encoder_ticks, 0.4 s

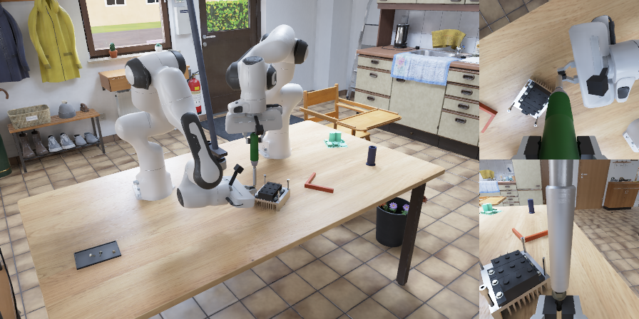R joints -5 23 10 139 100 75 18, 515 -143 145, 18 97 -14, 98 -18 0, 4. L joints 21 24 31 88 -14 70 30, 519 -132 348, 3 -2 -100, -42 -91 0, 30. Camera 1548 -870 845, -76 50 -41, 56 83 -3
1987,2306,2162,3630,3188,2902,2249,4,2293,2317,2404,3049,1893,2849,2389,30

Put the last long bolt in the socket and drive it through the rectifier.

1987,2284,2164,3638,3187,2902,2263,4,2292,2316,2404,3049,1894,2849,2389,0
